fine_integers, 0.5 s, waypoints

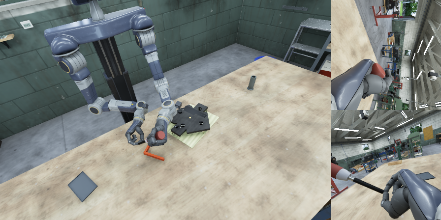R 492 -103 159, 88 -9 -46, 7 -95 30, 0, tips 17 40 106, 19 52 108, 7 45 62, -10 43 56, -22 42 51. L 622 -83 336, 16 -89 43, -86 9 51, 0, tips 36 -65 102, 19 -35 72, 5 -34 72, -9 -29 68, -20 -28 67. Base. Camera 1006 -148 829, -67 30 -68, 50 86 -12
49159,-10252,15900,24866,3148,14817,0,1746,3954,10585,1909,5161,10804,667,4519,6239,-1004,4315,5572,-2167,4167,5097,62247,-8302,33590,10924,-4587,10233,0,3631,-6483,10210,1938,-3498,7220,548,-3375,7176,-882,-2927,6812,-1977,-2820,6655,0,0,0

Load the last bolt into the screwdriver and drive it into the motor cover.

49145,-10257,15896,24862,3147,14824,0,1833,4457,10288,1987,4752,10573,667,4446,6308,-1017,4346,5548,-2116,4142,5149,62306,-8373,33602,10969,-4555,10206,0,3350,-7410,9660,2071,-4288,5341,534,-4375,5478,-998,-4219,4944,-2164,-3927,4858,-2,-9,-1
